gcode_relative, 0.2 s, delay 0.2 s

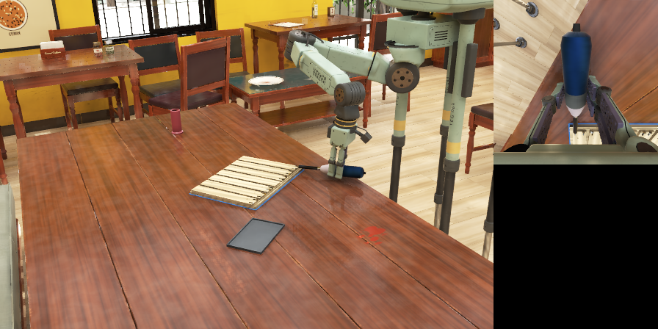R 562 129 34, 7 -10 -99, 83 56 0, 37. Base. Camera 1398 1373 690, -36 -85 -39, -91 41 -5

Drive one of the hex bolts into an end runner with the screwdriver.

G91 G1 X1.0 Y-1.0 Z-0.5 A0.0 B0.0 C0.0 S19.8
